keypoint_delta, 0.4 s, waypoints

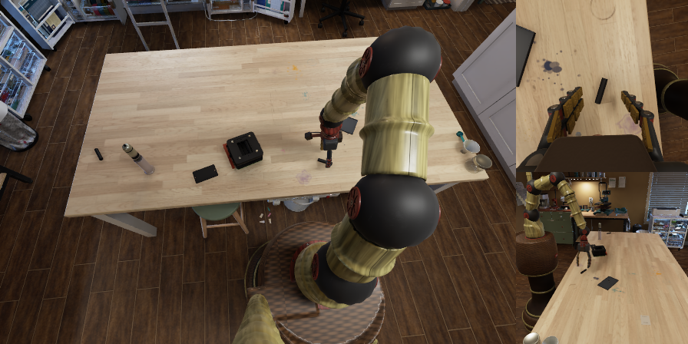R 307 906 495, 20 98 -2, -3 -2 -100, 80. Base. Camera 974, 0 91 42, 100 0 0

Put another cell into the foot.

R525495501415505494497505509 B500500500
